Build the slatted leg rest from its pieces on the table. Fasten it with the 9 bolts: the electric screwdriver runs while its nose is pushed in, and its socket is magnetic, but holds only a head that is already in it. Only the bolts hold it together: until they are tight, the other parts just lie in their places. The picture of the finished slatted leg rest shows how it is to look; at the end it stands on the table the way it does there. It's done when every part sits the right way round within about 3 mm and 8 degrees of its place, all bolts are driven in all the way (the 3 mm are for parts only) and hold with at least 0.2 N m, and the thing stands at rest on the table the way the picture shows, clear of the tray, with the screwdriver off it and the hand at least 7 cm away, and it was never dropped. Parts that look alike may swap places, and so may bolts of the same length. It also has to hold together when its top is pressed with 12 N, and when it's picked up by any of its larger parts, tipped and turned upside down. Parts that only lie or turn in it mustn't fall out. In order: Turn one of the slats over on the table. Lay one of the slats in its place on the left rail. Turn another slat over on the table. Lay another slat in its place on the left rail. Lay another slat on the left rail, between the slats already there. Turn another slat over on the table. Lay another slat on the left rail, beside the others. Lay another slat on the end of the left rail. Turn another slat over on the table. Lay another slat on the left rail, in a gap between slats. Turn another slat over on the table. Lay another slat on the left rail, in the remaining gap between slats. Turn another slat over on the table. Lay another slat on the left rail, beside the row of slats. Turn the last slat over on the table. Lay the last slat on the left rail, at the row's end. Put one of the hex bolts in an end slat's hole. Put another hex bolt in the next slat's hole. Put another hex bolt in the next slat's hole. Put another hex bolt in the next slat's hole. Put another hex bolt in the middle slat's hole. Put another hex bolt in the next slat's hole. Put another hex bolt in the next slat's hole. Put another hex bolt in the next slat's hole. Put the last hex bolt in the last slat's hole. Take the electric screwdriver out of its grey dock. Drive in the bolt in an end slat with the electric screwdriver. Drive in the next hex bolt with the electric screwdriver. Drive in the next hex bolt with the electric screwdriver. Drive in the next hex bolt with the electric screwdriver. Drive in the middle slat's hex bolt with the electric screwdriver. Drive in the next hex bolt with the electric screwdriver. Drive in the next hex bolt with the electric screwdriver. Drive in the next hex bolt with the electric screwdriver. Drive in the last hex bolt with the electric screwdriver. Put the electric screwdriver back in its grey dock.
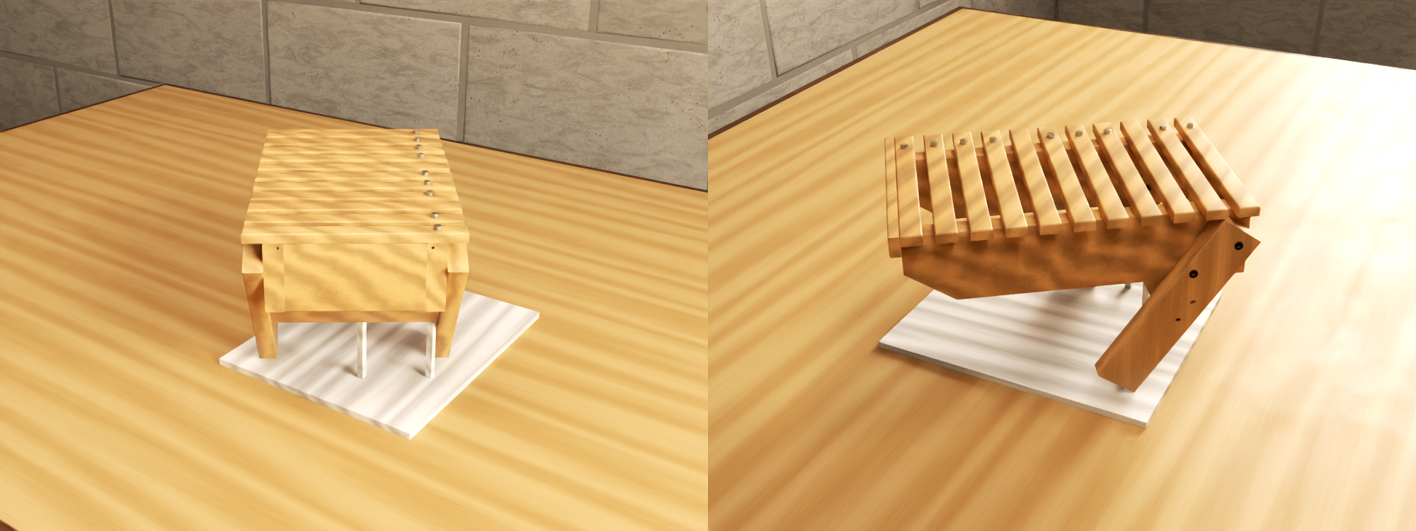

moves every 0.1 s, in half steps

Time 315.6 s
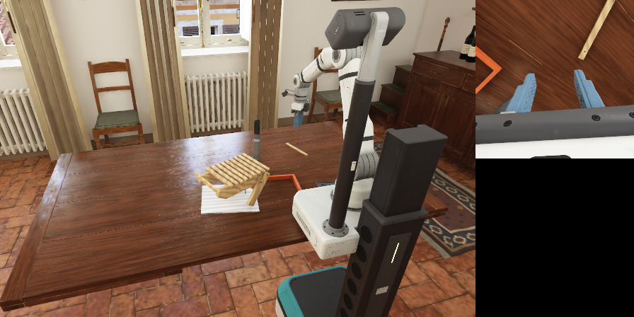C530 R579672622499600497551503586050e600565545

R547502541500538500500
R544498542500538500500
R542498541500536500500
R543496536501532498500
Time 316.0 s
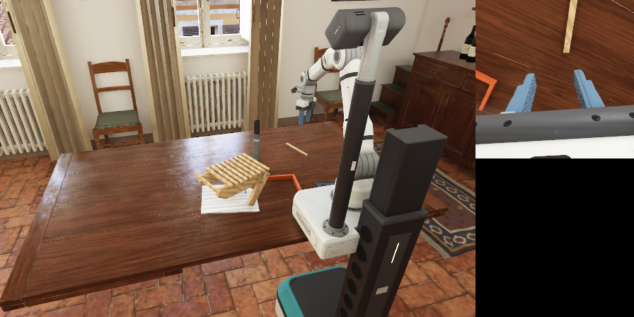C530 R588672631498600497573504569050e603568550

R536496532503528499500
R526498525502522501500
R518500517500514500500
R512500511500508500500
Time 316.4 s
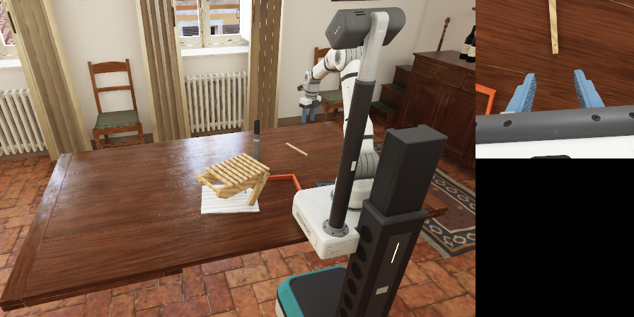C530 R593672636497600498582503558050e606570554

R507498504
R504498501500502500500
hold
hold
hold
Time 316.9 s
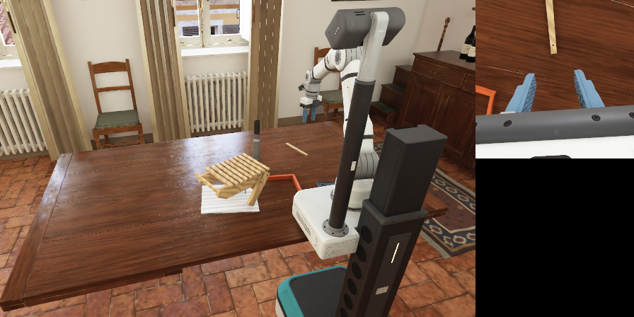C530 R594672636497600498582503556050e606570554

hold
hold
hold
hold
hold
hold
R500500500
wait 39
R500500500500502500476
R501502498498506499500
R501506496497514498500
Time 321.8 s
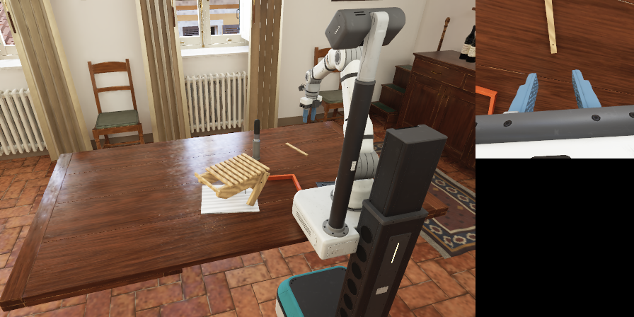C530 R594672636498600497584503554041e606570555

R501508496495522497500
R502512494493530496500
R502514494491534496500
R503516492491536496500
